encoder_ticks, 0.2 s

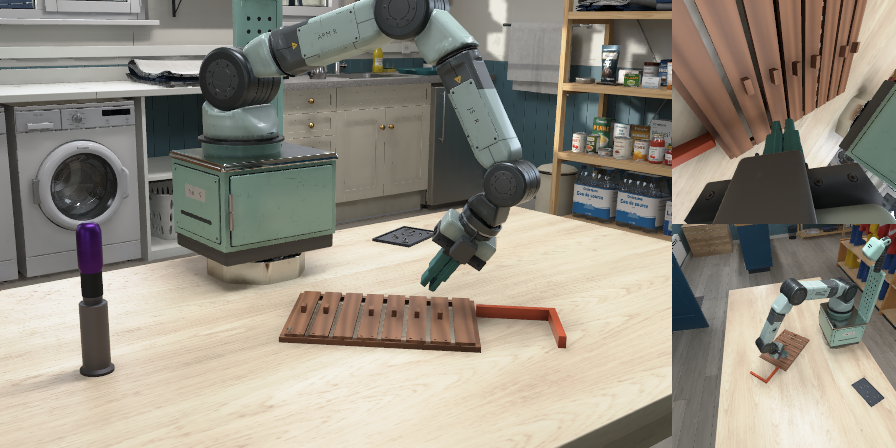R joints -23 64 -4 86 3 65 63, 385 108 820, -54 -23 -81, -54 -65 54, 6. Camera 1345 -840 1243, -77 59 -24, 61 79 1
1782,2782,1999,3026,2080,2791,2763,6

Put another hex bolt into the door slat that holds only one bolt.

1889,2772,2027,3044,2072,2774,2662,0
